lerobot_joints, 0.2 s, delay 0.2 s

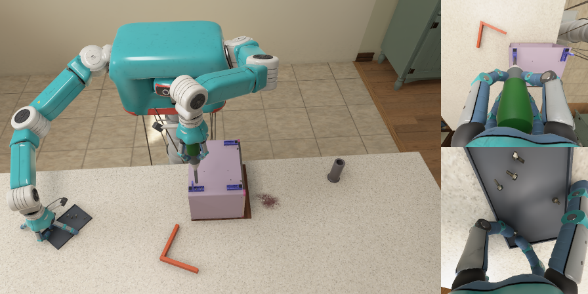R joints 57 53 -51 61 74 -84 24, 564 -426 2, 1 0 -100, 99 -16 1, 8, tips 0 -11 111, 96 0 109, 0 11 111, -96 0 108. L joints 113 34 -72 60 -72 106 -82, 526 96 353, 0 -1 -100, -71 -71 1, 28, tips 0 23 122, 21 0 123, 0 -19 122, -21 0 122. Torso joints 371. Base. Camera 1139 148 1088, -65 2 -76, 5 100 -1
{"right_j1.pos": 57.4, "right_j2.pos": 53.1, "right_j3.pos": -50.7, "right_j4.pos": 61.1, "right_j5.pos": 74.2, "right_j6.pos": -84.5, "right_j7.pos": 24.4, "right_grip.pos": 7, "right_thumb_x.pos": 0.0, "right_thumb_y.pos": -11.0, "right_thumb_z.pos": 110.9, "right_index_x.pos": 95.7, "right_index_y.pos": 0.0, "right_index_z.pos": 108.7, "right_middle_x.pos": 0.0, "right_middle_y.pos": 10.7, "right_middle_z.pos": 110.6, "right_ring_x.pos": -96.4, "right_ring_y.pos": 0.0, "right_ring_z.pos": 108.4, "left_j1.pos": 112.6, "left_j2.pos": 34.4, "left_j3.pos": -71.8, "left_j4.pos": 60.1, "left_j5.pos": -72.2, "left_j6.pos": 106.0, "left_j7.pos": -82.0, "left_grip.pos": 23, "left_thumb_x.pos": 0.0, "left_thumb_y.pos": 23.2, "left_thumb_z.pos": 121.9, "left_index_x.pos": 21.3, "left_index_y.pos": 0.0, "left_index_z.pos": 122.8, "left_middle_x.pos": 0.0, "left_middle_y.pos": -18.6, "left_middle_z.pos": 122.1, "left_ring_x.pos": -21.2, "left_ring_y.pos": 0.0, "left_ring_z.pos": 122.3, "t1.pos": 370.7, "forward.pos": 0.0, "left.pos": 0.0, "turn_left.pos": 0.0}

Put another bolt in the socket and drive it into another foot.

{"right_j1.pos": 57.2, "right_j2.pos": 52.4, "right_j3.pos": -50.9, "right_j4.pos": 59.9, "right_j5.pos": 74.0, "right_j6.pos": -83.9, "right_j7.pos": 23.9, "right_grip.pos": 0, "right_thumb_x.pos": 0.0, "right_thumb_y.pos": -3.6, "right_thumb_z.pos": 111.1, "right_index_x.pos": 95.9, "right_index_y.pos": 0.0, "right_index_z.pos": 108.5, "right_middle_x.pos": 0.0, "right_middle_y.pos": 5.2, "right_middle_z.pos": 111.1, "right_ring_x.pos": -96.0, "right_ring_y.pos": 0.0, "right_ring_z.pos": 108.0, "left_j1.pos": 112.7, "left_j2.pos": 34.1, "left_j3.pos": -71.8, "left_j4.pos": 59.6, "left_j5.pos": -72.2, "left_j6.pos": 106.2, "left_j7.pos": -82.2, "left_grip.pos": 11, "left_thumb_x.pos": 0.0, "left_thumb_y.pos": 0.2, "left_thumb_z.pos": 109.9, "left_index_x.pos": -18.7, "left_index_y.pos": -6.0, "left_index_z.pos": 92.3, "left_middle_x.pos": -1.0, "left_middle_y.pos": 18.4, "left_middle_z.pos": 92.6, "left_ring_x.pos": 17.8, "left_ring_y.pos": -6.0, "left_ring_z.pos": 92.8, "t1.pos": 370.6, "forward.pos": 0.0, "left.pos": 0.0, "turn_left.pos": 0.0}
